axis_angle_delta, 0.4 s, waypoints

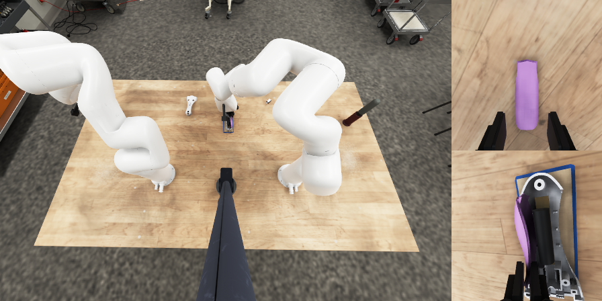R 411 -21 53, -3 -29 -96, 11 95 -29, 6. L 393 697 56, 1 0 -100, 85 53 0, 44. Camera -104 1 782, 36 0 -93, 1 -100 0

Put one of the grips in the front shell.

right rotation: -0.45 -0.32 0.83 0.2; gripper: 2.1
left position: 0.1 0.0 -1.8; rotation: 0.05 1.00 0.00 0.5
